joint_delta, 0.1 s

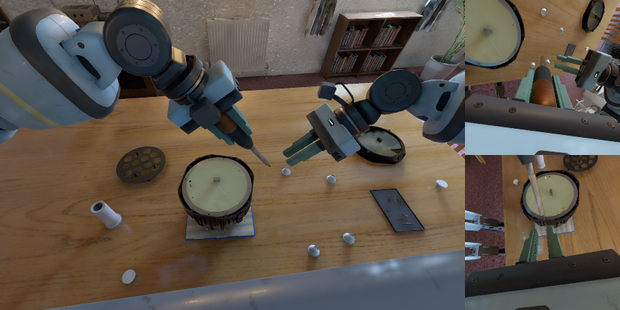R joints 113 65 -98 116 125 -53 -53, 427 -177 279, -1 71 -70, 100 0 -1, 16. L joints 107 23 -72 106 96 -72 84, 430 -52 362, 2 -57 -82, 0 -82 57, 30. Torso joints 464. Base. Camera 155 -9 618, 65 -8 -75, -12 -99 0

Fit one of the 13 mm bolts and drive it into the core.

R499519495504482485503500 L505500496504500491505470
